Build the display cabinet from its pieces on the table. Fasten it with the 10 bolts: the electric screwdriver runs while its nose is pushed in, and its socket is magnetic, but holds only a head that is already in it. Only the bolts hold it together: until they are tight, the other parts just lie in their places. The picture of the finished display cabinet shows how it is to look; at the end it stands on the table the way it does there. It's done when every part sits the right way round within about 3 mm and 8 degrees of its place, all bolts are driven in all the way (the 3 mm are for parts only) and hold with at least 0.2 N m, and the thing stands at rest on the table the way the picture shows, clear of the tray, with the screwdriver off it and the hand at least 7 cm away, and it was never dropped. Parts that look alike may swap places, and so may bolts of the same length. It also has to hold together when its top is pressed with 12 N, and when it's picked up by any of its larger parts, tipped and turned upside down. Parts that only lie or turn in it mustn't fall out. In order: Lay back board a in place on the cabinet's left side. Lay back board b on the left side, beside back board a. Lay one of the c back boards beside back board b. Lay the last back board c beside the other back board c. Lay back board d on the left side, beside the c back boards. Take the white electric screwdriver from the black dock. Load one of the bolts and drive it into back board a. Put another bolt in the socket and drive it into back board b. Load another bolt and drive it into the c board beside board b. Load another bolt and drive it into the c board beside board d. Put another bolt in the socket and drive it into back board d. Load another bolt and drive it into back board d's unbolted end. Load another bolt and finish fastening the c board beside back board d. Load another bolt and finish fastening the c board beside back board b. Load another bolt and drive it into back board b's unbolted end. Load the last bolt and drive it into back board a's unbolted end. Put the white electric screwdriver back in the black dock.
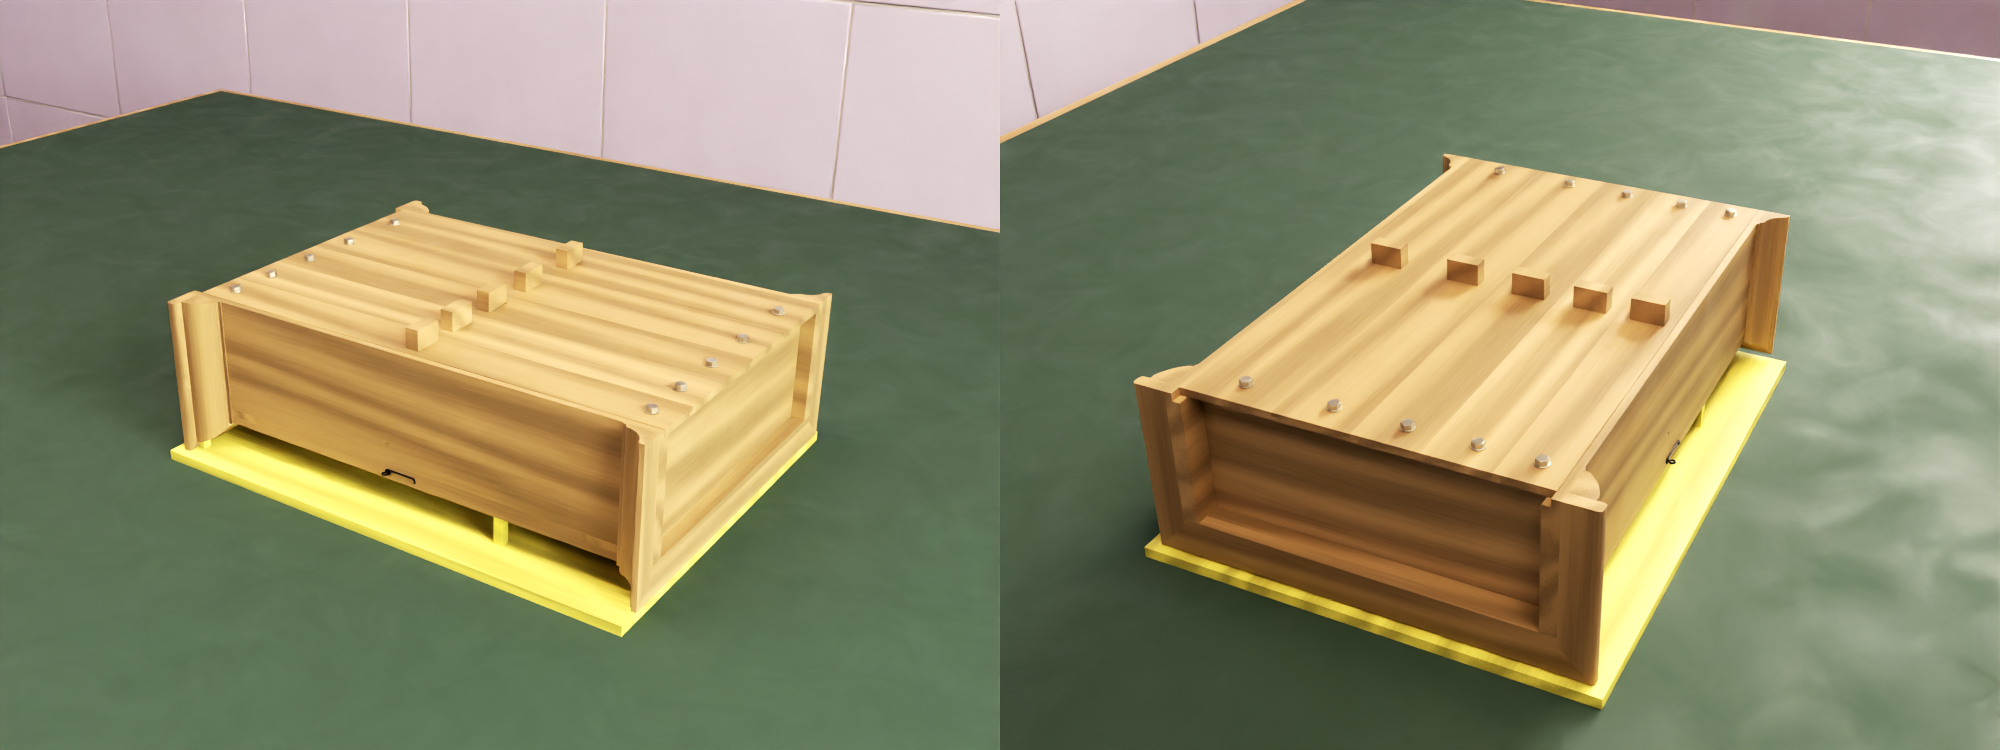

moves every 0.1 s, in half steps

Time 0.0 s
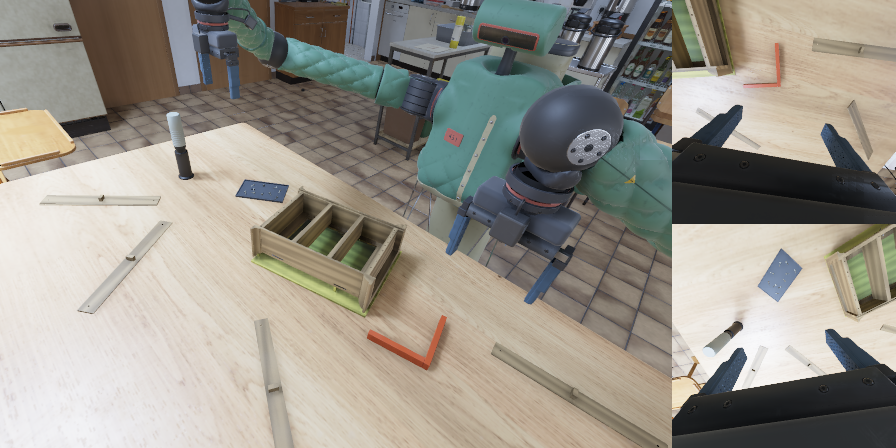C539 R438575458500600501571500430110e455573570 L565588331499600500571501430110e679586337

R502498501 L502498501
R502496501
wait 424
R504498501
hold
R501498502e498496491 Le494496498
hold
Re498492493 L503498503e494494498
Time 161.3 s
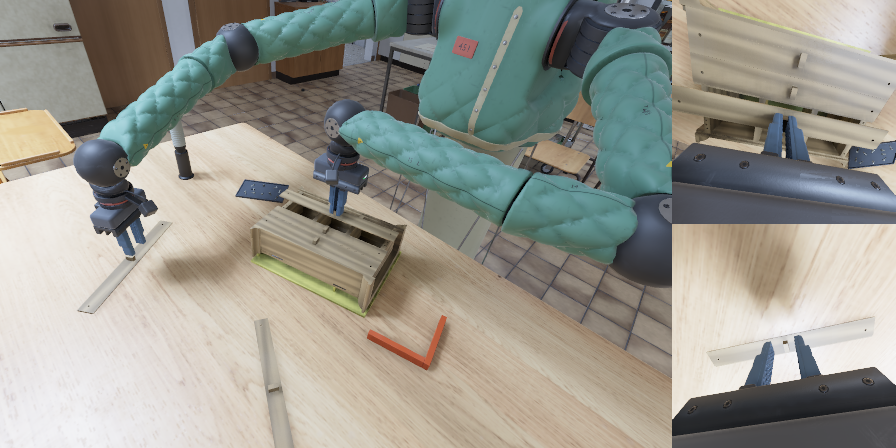C539 R401645390500600501485501401029e442559506 L512624407500600500412500547007e612563330

L494522507
L501516502
hold
hold
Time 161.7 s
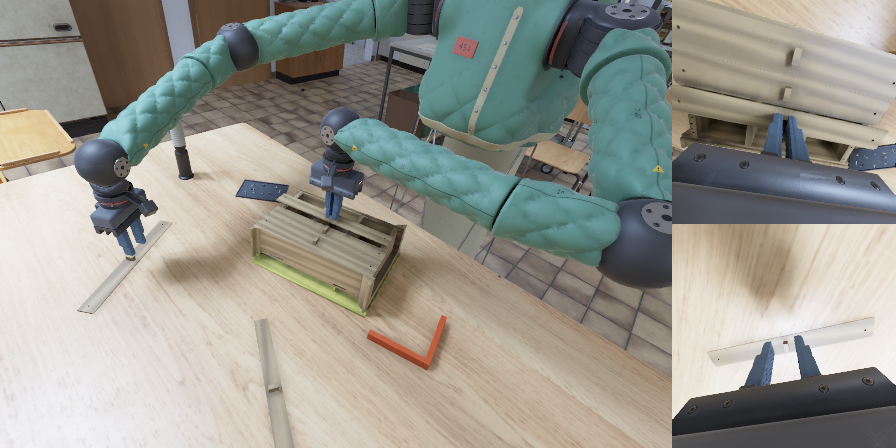C539 R401645390500600501485501401029e442559506 L511627408500600500412500547007e611566331

hold
hold
hold
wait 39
L506502502505500497500
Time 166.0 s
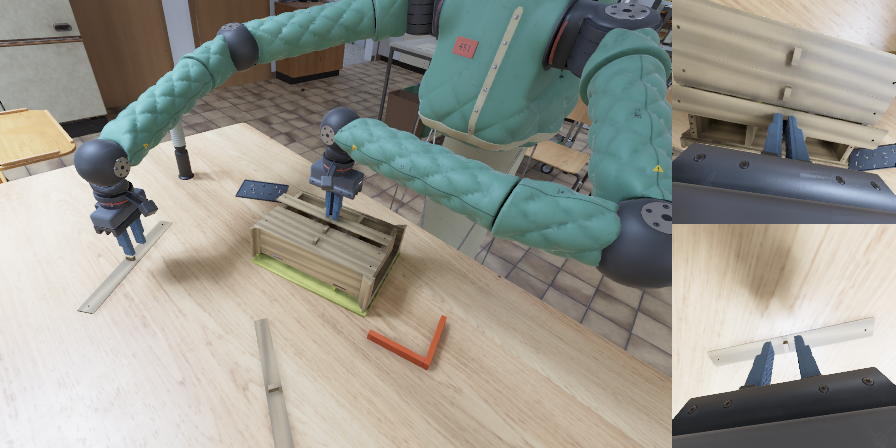C539 R401645390500600501485501401029e442559506 L511627408500600500412500547007e611566331

L510506501510500494500
L511508499512500493500
L508508500514500493500
L504510499510500494500
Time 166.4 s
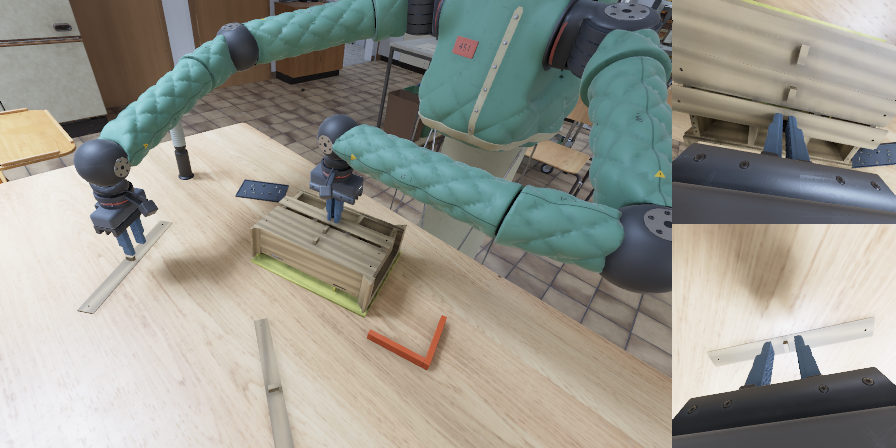C539 R401645390500600501485501401029e442559506 L512629408504600507412501547007e613568331

L502510499
L501506498
L499502498
hold
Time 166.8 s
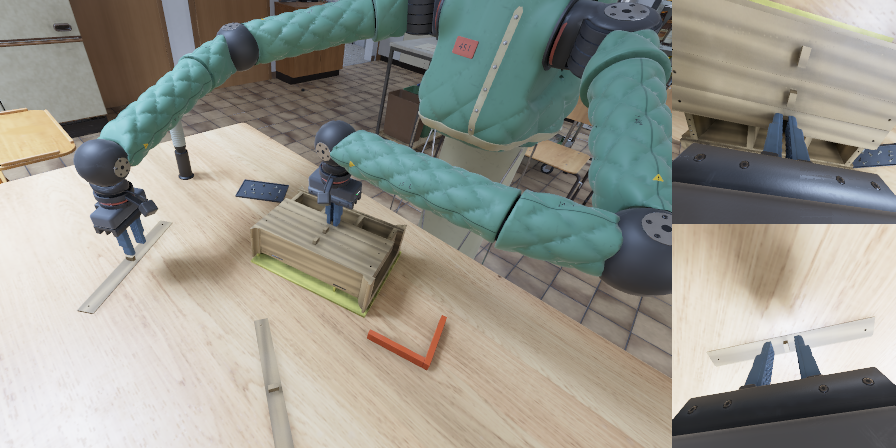C539 R401645390500600501485501401029e442559506 L512631408506599510412501547007e613569332

L499498498498500501500
L498500499495500503500
L498502499493500504500
L498500501492500506500
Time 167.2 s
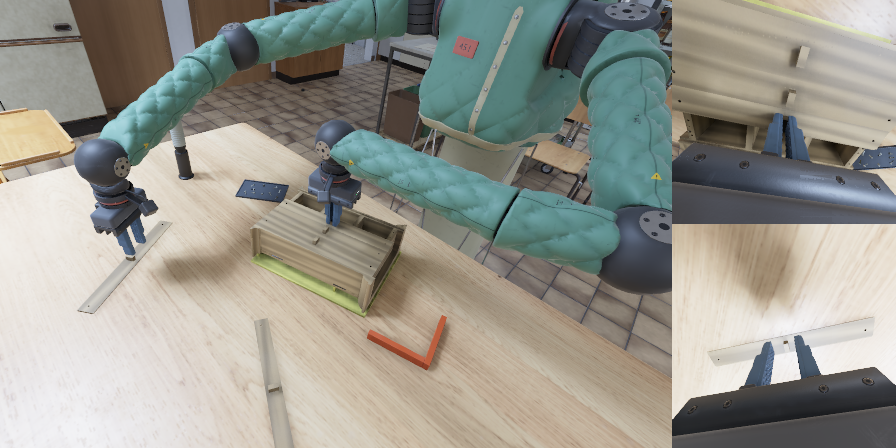C539 R401645390500600501485501401029e442559506 L512632408505600507412501547007e612569332

L498500501492500506500
L499500502492500506500
L502500501490500506500
L504502501
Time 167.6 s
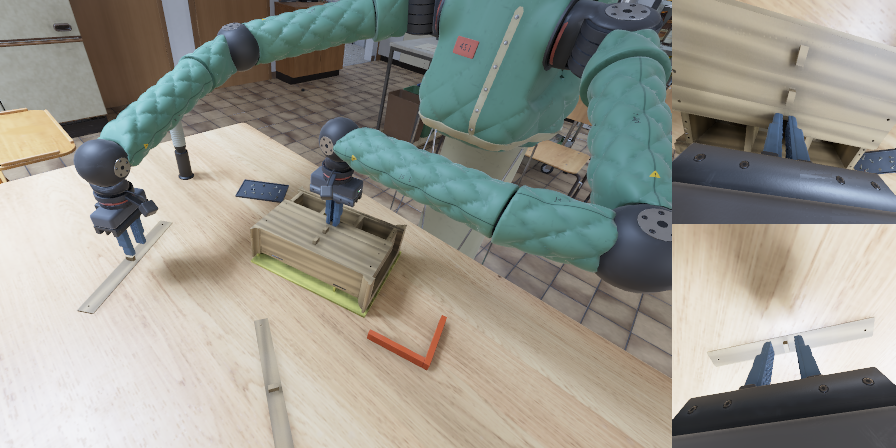C539 R401645390500600501485501401029e442559505 L512632408501600501412501547007e611568332

L504502501498500501500
hold
hold
L502502501
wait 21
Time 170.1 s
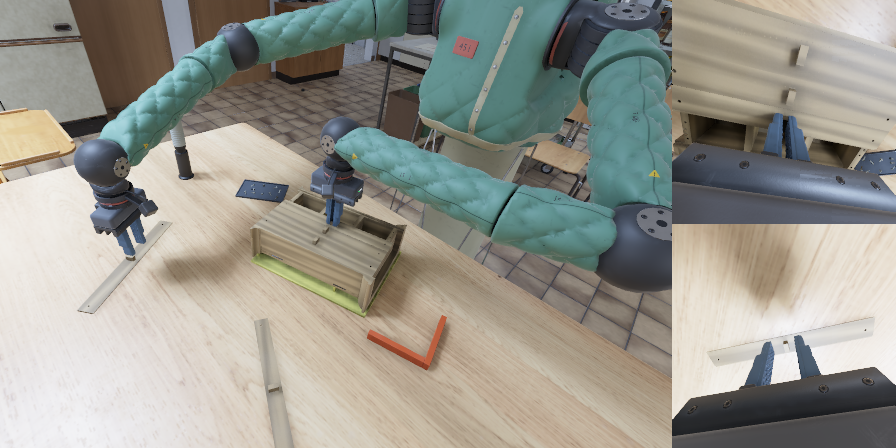C539 R401645390500600501485501401029e442559506 L512632408501600500412501547007e611568332

hold
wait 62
L502502501499500502523
hold
hold
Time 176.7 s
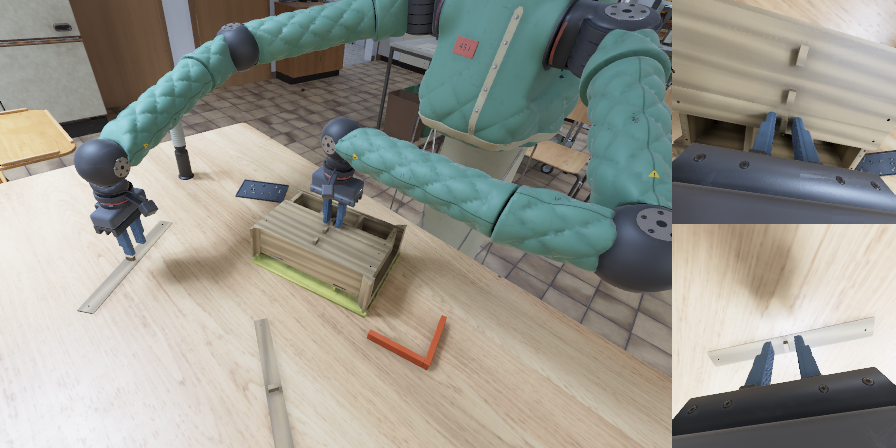C539 R401645390500600501485501401029e442559506 L512633408500600500412500547030e611568332

hold
R502496501 L503494503
R495502503 L503484503
R489512503 L502470499
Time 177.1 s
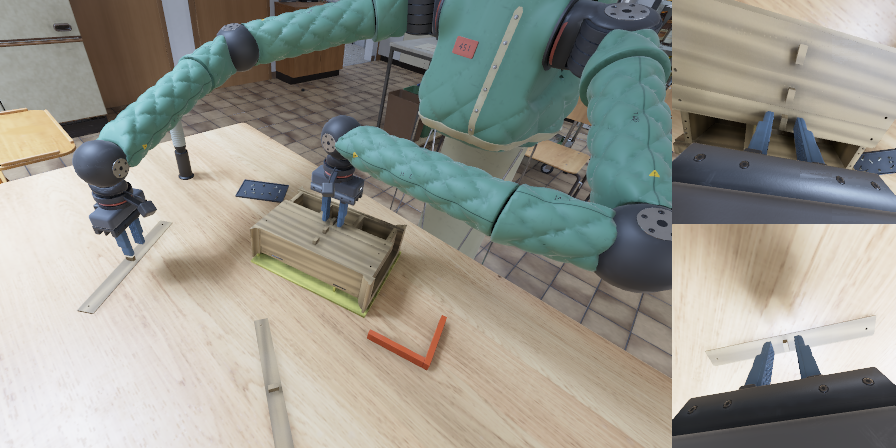C539 R400646390500600501485501401029e442559506 L512631408500600500412500547030e611568332

R481522503 L501456490500496500500
R477528502 L496450474500490500500
R481530503 L490454444500472500500e514474487
R484528504 L487466418500452500500
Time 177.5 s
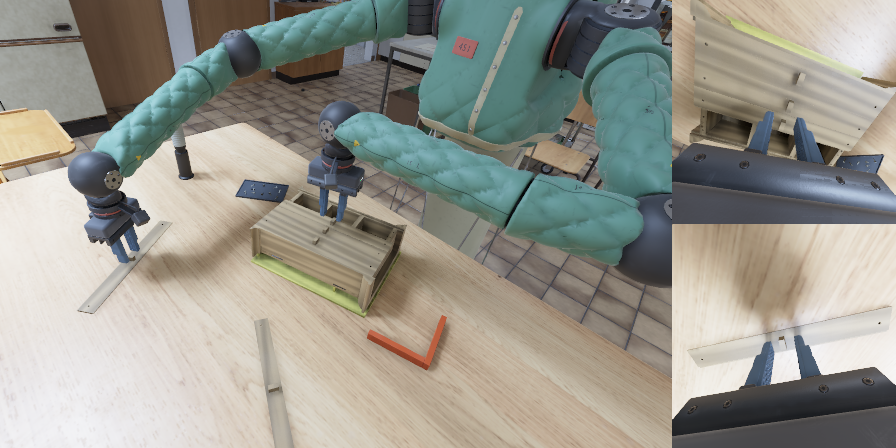C539 R395652391501600501485501401029e443562502 L510622402500600500407500537030e613562329

R493520502 L484480403500440500500
R501510502 L483492402500434500500
R503502503 L482502410500430500500
R501498502498500499470 L485508417500430500500
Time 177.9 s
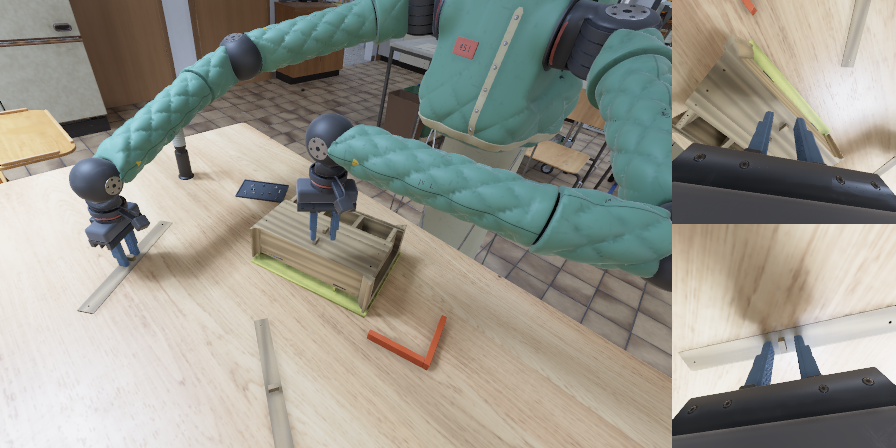C539 R394656391500600501485501401029e444564502 L506620381501600501401501488030e620562327

L488510420500430500500
L492512421499428502500e512512501
R504496499 L491512423498428501500
L491512425498430499500
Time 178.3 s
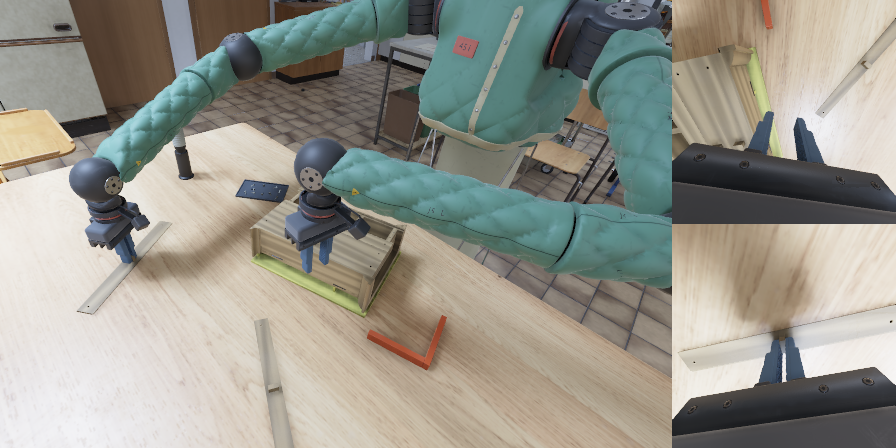C539 R394656391501600500485500401007e444564502 L503624361500600501426501433030e624564327

L490518427500432500500
L491522425499430502500
L489526425498430501500
L488528422498430501500e485518509
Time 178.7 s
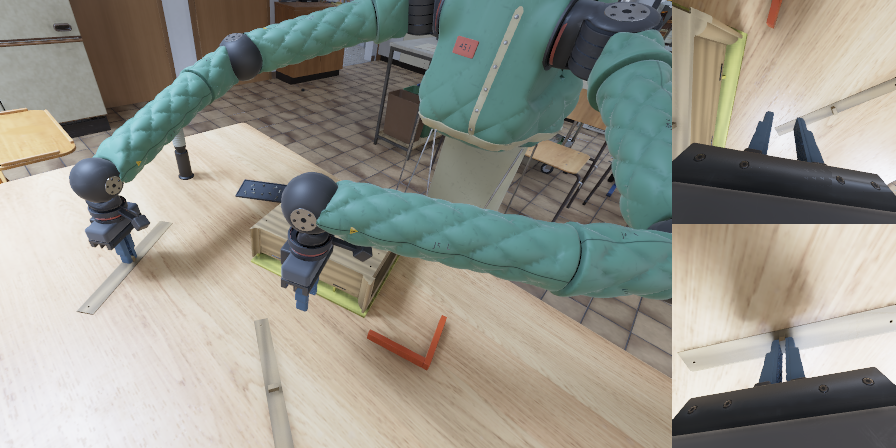C539 R394656391501600500485500401006e444564502 L500628346500600501465501406030e626569328

L484532419499432502500
L483532417499434502500
L485534426500442500500
L486534436498454499500
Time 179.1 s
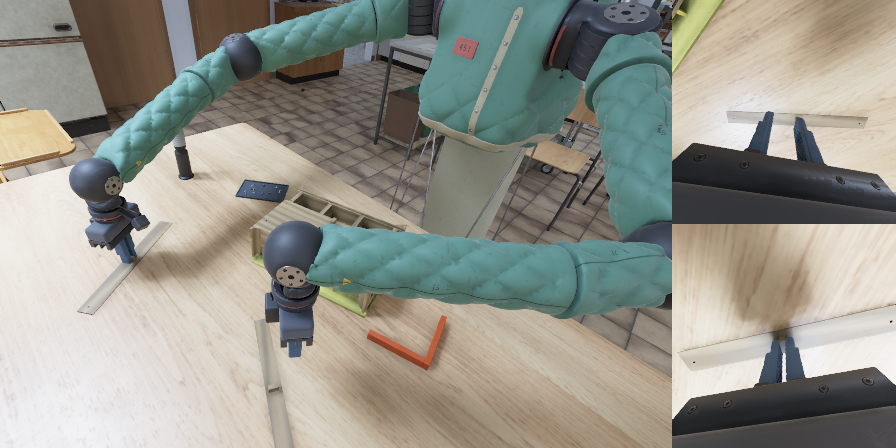C539 R394656391501600500485500401006e444564502 L496637327500600501518501402030e623572329

L490532452498466501500
L495530465498478501500
L499526479499490502500e474510512
L500518492
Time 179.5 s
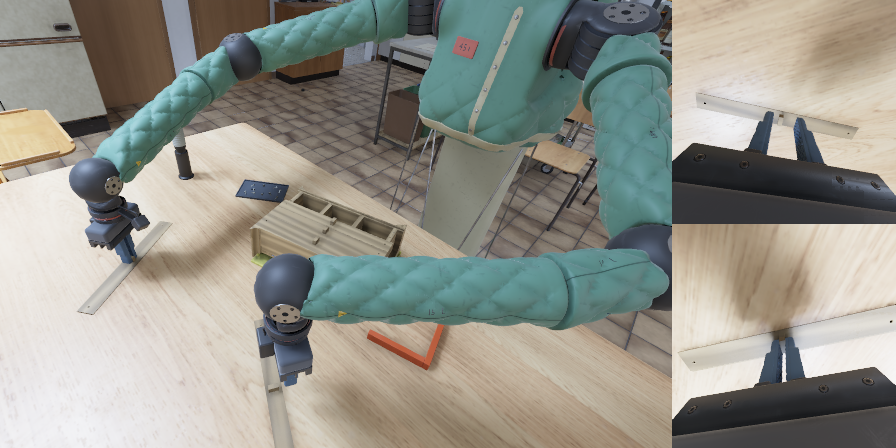C539 R394656391501600500485500401006e444564502 L495644320499600501532501405030e621575331

L503508497
L504502501498500499500
hold
hold
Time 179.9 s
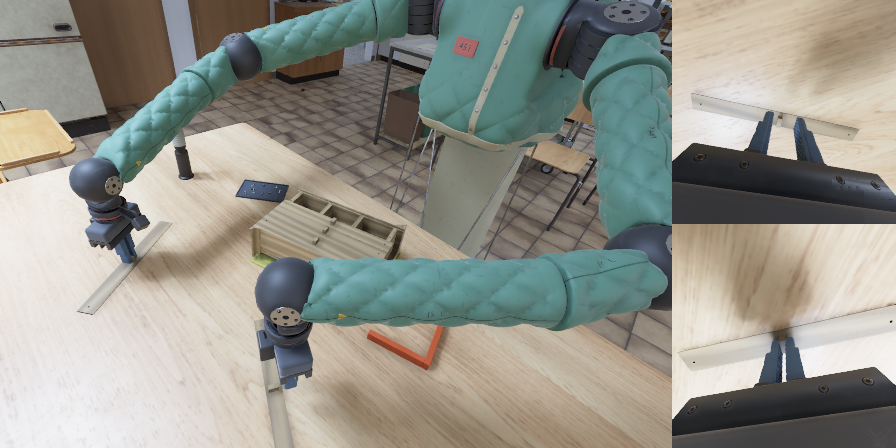C539 R394656391501600500485500401006e444564502 L495645319499600500532500405030e621575331

hold
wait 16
R504486501
R506474502
R504456501
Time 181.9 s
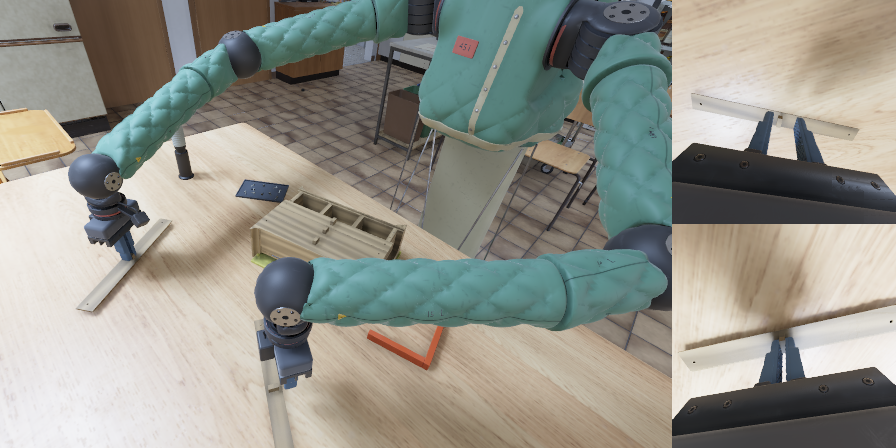C539 R394653391501600500485500401006e443563503 L495645319499600500532500405030e621575331

R499440502 L502496501
R503422503500502500500
R510408501
R531404506502510501500
